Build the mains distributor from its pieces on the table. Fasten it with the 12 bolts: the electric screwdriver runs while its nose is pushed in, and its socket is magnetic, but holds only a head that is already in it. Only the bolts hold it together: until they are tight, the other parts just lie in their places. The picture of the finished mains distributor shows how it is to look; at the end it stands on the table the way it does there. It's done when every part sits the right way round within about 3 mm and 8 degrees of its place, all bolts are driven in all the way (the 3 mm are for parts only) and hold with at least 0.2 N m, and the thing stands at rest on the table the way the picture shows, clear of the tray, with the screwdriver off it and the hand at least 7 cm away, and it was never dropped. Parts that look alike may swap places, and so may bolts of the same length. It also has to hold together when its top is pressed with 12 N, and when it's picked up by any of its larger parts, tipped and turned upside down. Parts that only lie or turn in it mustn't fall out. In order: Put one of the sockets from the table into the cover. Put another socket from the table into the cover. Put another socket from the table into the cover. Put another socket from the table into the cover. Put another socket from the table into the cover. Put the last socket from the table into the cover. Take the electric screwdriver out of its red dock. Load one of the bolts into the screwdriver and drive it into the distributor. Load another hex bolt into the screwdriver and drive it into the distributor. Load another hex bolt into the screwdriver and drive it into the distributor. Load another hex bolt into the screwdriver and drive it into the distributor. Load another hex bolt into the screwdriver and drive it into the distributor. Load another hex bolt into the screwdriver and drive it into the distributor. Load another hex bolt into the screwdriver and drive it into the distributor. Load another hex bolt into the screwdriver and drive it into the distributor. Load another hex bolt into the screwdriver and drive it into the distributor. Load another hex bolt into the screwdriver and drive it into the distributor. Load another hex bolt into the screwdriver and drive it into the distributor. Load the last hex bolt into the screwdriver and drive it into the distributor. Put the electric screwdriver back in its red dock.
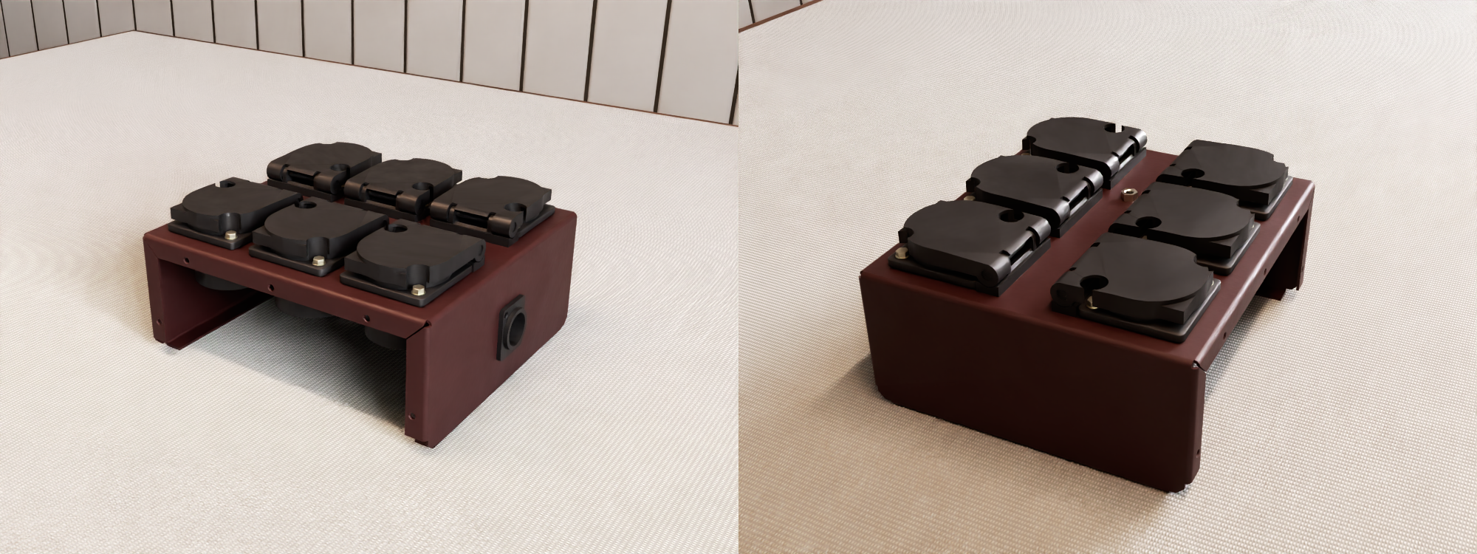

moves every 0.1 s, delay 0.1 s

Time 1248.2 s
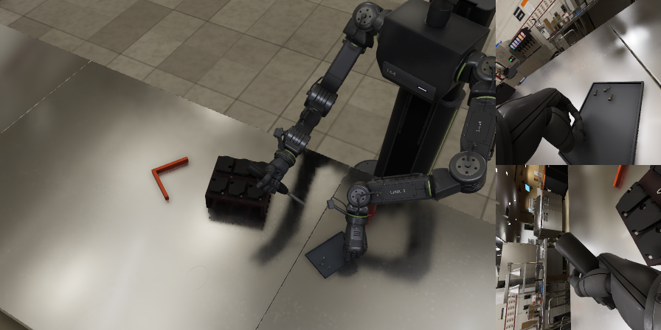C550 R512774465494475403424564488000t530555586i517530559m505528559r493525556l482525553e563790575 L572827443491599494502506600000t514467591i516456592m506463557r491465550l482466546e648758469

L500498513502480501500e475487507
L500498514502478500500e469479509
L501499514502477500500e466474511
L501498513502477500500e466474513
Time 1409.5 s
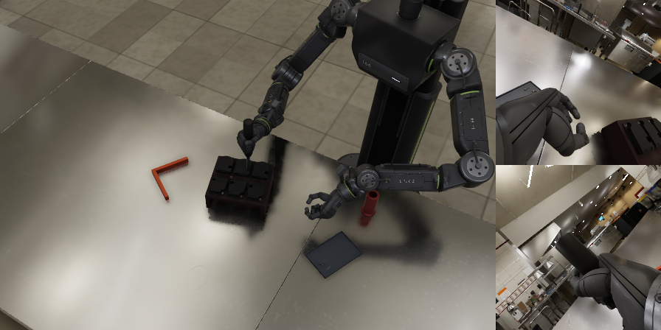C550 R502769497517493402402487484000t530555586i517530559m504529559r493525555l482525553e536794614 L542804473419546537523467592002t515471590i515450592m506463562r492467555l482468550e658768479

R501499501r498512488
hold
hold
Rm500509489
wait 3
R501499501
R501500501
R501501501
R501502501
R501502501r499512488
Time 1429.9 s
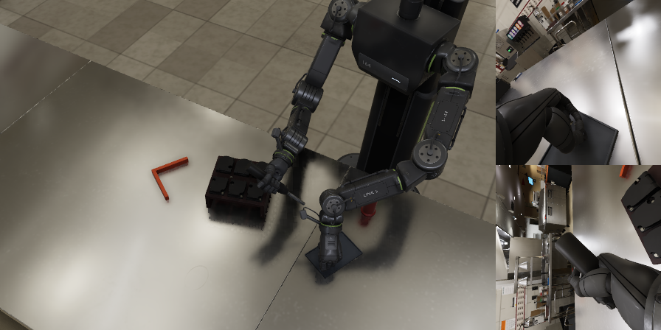C550 R513773465500469405425563480000t530555585i517530559m505529559r493526556l482525553e552790581 L553828437491600500494500600000t515467590i516456591m506463557r492465550l482466546e626761482

hold
hold
Rr498511488
hold
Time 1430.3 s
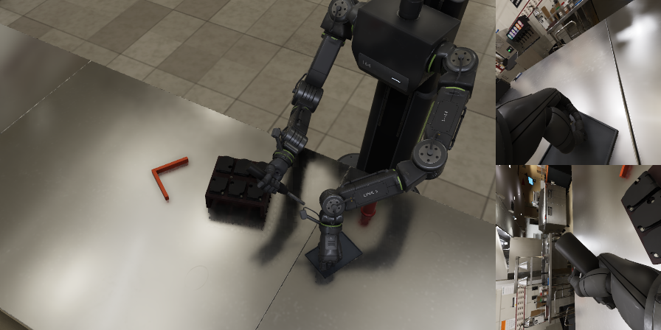C550 R513773465500469405425563480000t530555585i517530559m505529559r493526556l482525553e552790581 L553828437491600500494500600000t515467590i516456591m506463557r492465550l482466546e626761482

L501498502
L504496504500498500500
L507494506500495500500
L513494510499490500500e505496496
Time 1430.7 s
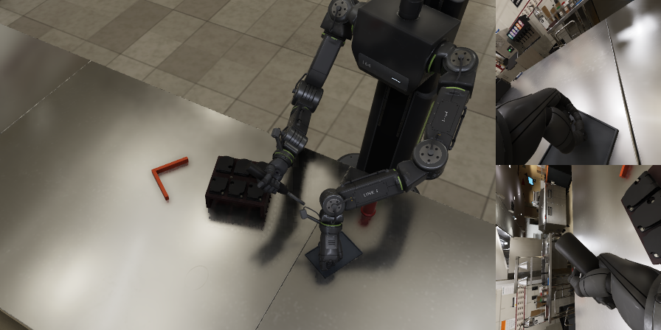C550 R513773465500469405425563480000t530555585i517530559m505529559r492525556l482525553e552790581 L553827437491600500493500600000t515467590i516456591m506463557r492465550l482466546e626761482

L519496514499484500500
Rt499503499 L524498518500480500500e506492494
Rr499511488 L526499520500478500500e503483492
L528499521501477500500e497469491
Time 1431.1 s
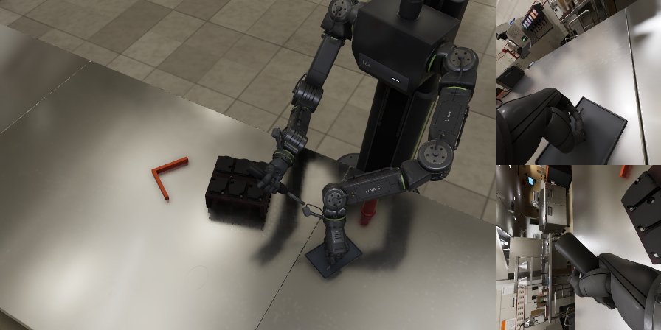C550 R513773465500469405425563480000t530555585i517530559m505529559r492525556l482525553e552790581 L560826441491600498475500597000t515467590i516456591m506463557r492465550l482466546e629760480

L530499521501477499500e492461492
Rt498503498 L530498519501477499500e489460495
L529498517500478499500e488466497
L523499513500482499500e490476500
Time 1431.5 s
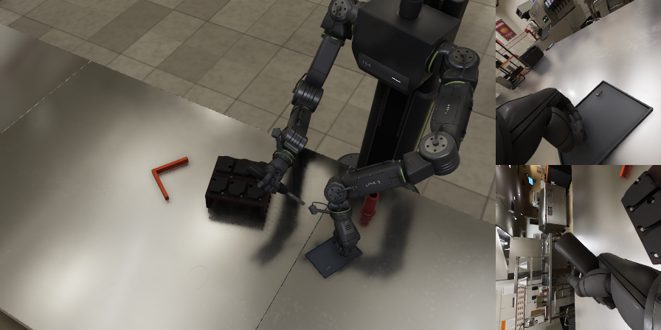C550 R513773465500469405425563480000t530555586i517530559m505529559r492525556l482525553e552790581 L569827448491600496452499588000t515467590i516456591m506463557r492465550l482466546e629749477

Rr499511487 L518501510500486499500
L510504507501491499500e491494503
L506507504
L502506502
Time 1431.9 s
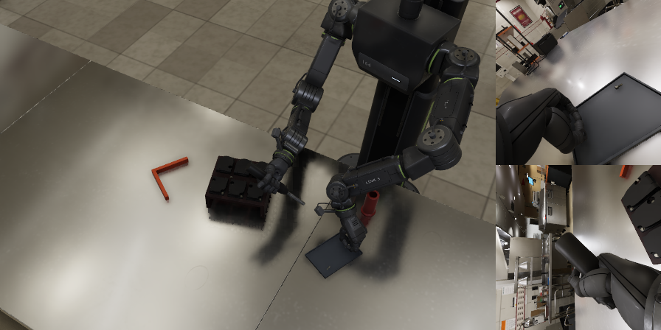C550 R513773465500469405425563480000t530555586i517530559m505529559r493525555l482525553e552790581 L574828451493600495439500579000t515467590i516456591m506463557r492465550l482466546e627742477

hold
Lt500499500i500501500
Lt500501500i500499500
hold
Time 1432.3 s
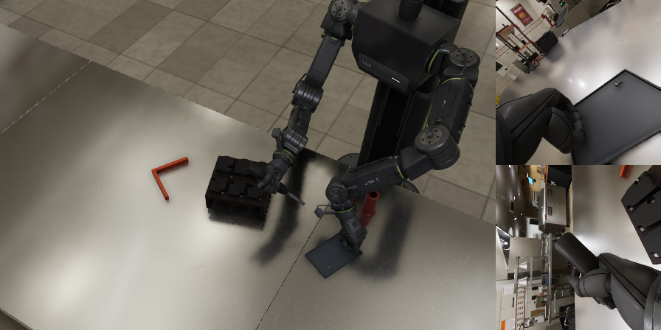C550 R513773465500469405425563480000t530555586i517530559m505529559r493525555l482525553e552790581 L575829451493600495438500578000t515467590i516456592m506463557r492465550l482466546e626743477

Lt500503500i500498500
Lt500505500i499494500m500500502r500500502l500500501
Ri501507488 Lt500504500r500501503l500501502
Lm499501504r500502503l500501502
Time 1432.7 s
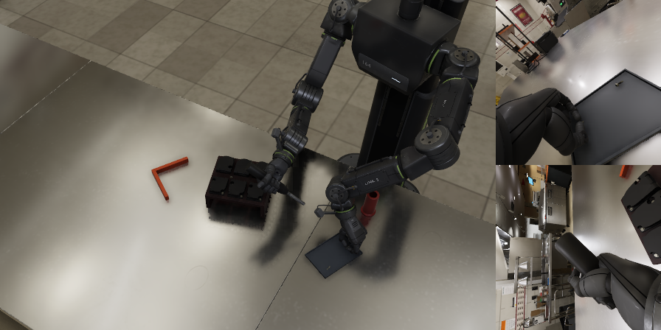C550 R513773465500469405425563480000t530555586i517530559m505529559r493525555l482525553e552790581 L575829451493600495438500578000t515470590i515452591m506463558r492465552l482467546e625743477

Lr500501503l500501502
Lm500500502
Lm500500501l500500501
Rr499512488 Ll500500501
Lm500500501
hold
hold
hold
hold
Rt499503498
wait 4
Rr498512488
L501495501500501500500e496494501
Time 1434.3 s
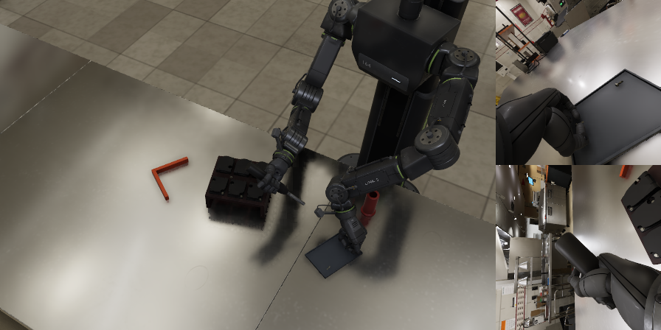C550 R513773465500469405425563480000t530555585i516530559m505529559r493525556l482525553e552790581 L575829451493600495438500579003t515472590i515449592m505464562r492466555l482468550e625743477

L501489502500502500500
L501486501501507501500
L501489501503512502500
L501493499505517503500
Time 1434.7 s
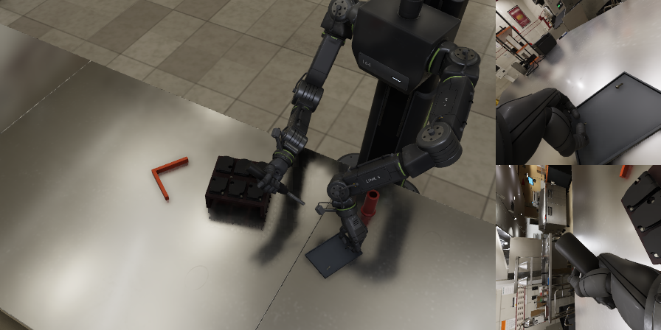C550 R513773465500469405425563480000t530555585i516530559m505529559r492525556l482525553e552790581 L575826451492600496442499581003t515472590i515449592m505464562r492466555l482468550e626740477

L501496499506521504500e519490492
Rl498510486 L501497499507523505500
L500496499507524505500
L500496499507523505500e528502492
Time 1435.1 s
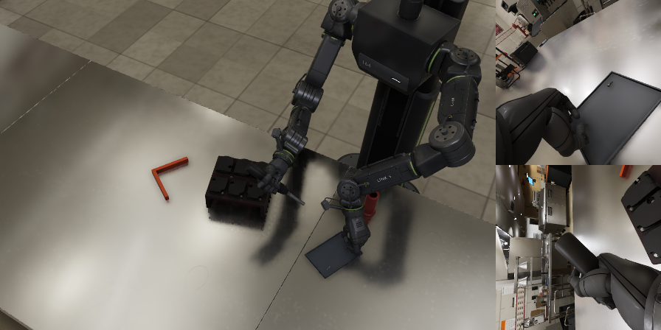C550 R513773465500469405425563480000t530555585i516530559m505529559r492525556l482525553e552790581 L575825451488599505463490592003t515472590i515449592m505464562r492466555l482468550e632736474

Rl499510485e498498499 L500496498507524504500e530508493
L500497499506524504500
L500496498506524504500
Rt498503499 L500497499505524505500
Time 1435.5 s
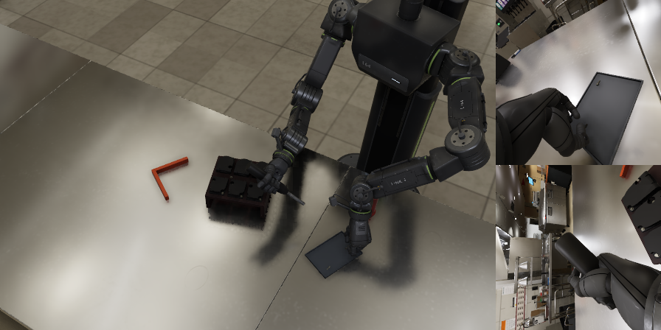C550 R513773465500469405425563480000t530555585i516530559m505529559r492525556l482525553e551791580 L574824450486598517490482598003t515472590i515449592m505464562r492466555l482468550e642737472

L500497499504525505500
L500498499503525504500
Rl500510485 L500499500502525504500
L499499500501525504500e508499499
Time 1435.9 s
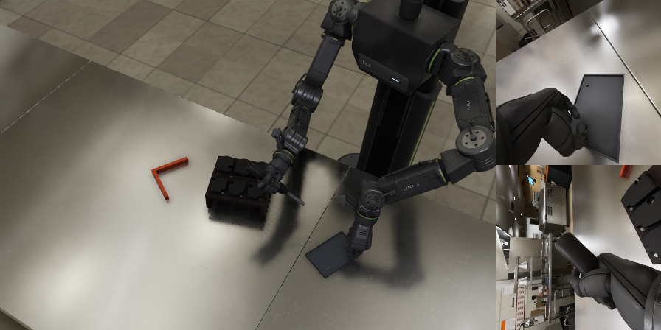C550 R513773465500469405425563480000t530555586i516530559m505529559r492525556l482525553e551791581 L574823450488596525519477596003t515472590i515449592m505464562r492466555l482468550e649737471

Rm499509490 L499499500500524504500
L499499500499524503500
L499498500499525503500
Rt499504498m500509490 L500499500498525503500
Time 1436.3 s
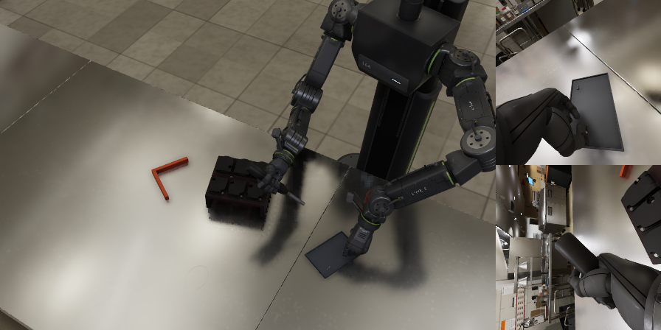C550 R513773465500469405425563480000t530555586i516530559m504529559r492525556l482525553e551791580 L574824450492596528546478586003t515472590i515449592m505464562r492466555l482468550e652737470

L500500500498525504500e506509500
L499500500498525504500
Rt498504497r499511487 L500501501498525504500
L500500501497525503500
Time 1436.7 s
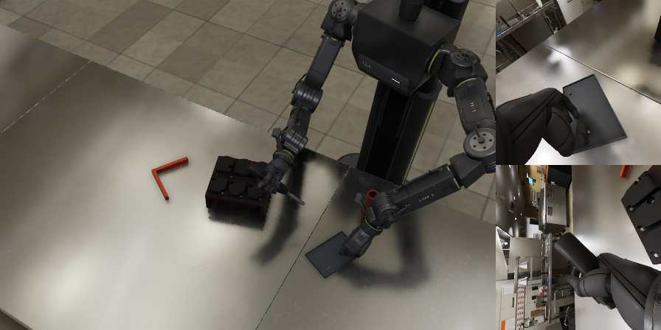C550 R513773465500469405425563480000t530555586i516530559m504529559r492525556l482525553e551791581 L574824449496596528570482570003t515472590i515449592m505464562r492466555l482468550e654738470

Ri502507488 L500500501497525503500
Rl499509484 L499500501497525503500
L500501501497525504500
Rm500509490 L500501502498525504500
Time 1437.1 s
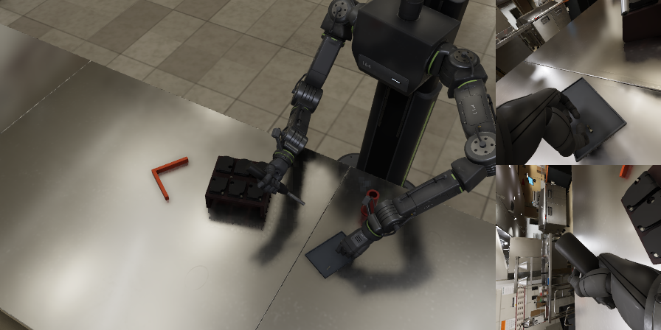C550 R513773465500469405425563480000t530555585i517530559m504529559r493525555l482525553e551791581 L574824449501597526587486547003t515472590i515449592m505464562r492466555l482468550e655742471

L500500502498525504500
Rr499512488 L500500501498525504500
L500500501497525504500
L500500501497525504500
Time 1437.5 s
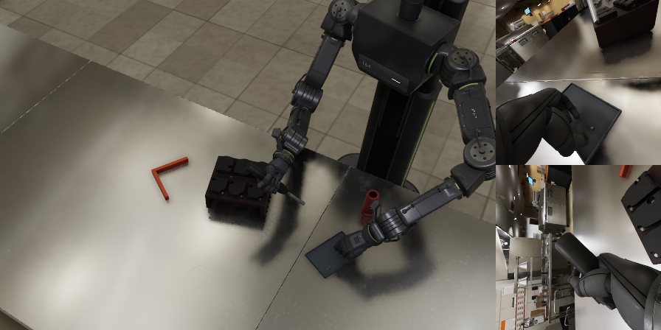C550 R513773465500469405425563480000t530555585i517530559m504529559r493525555l482525553e551791581 L574825449503597523597492521003t515472590i515449592m505464562r492466555l482468550e656748472

L499500502497525503500
Ri501507488 L499500501497525503500e482510504
Rt499503498 L499500502497525503500
L499500501497525504500
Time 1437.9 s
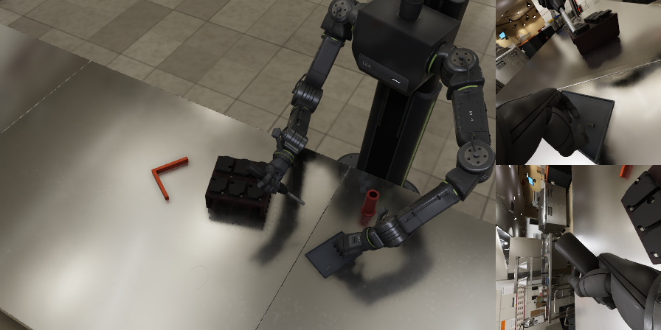C550 R513773465500469405425563480000t530555585i517530559m504529559r493525556l482525553e551791581 L574825448506598519600496492003t515472590i515449592m505464562r492466555l482468550e653753473

L500500502498525504500
L501500501498524503500
L500500501498523503500
L500500502497520502500
